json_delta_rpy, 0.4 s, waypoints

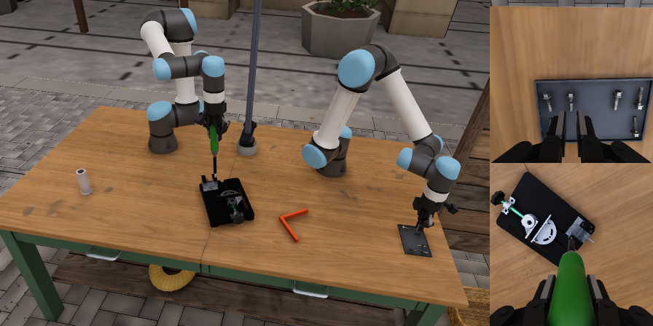R 351 -75 300, 0 0 -100, -43 -90 0, 33. L 428 745 60, 0 -1 -100, 100 1 0, 11. Camera 1505 226 1048, -79 -12 -60, -18 98 3

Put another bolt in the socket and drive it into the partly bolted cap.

{"right": {"position": {"x": -1.0, "y": 0.0, "z": -3.9}, "grip": 0.28}, "left": {"position": {"x": 0.0, "y": 0.0, "z": 0.1}}}
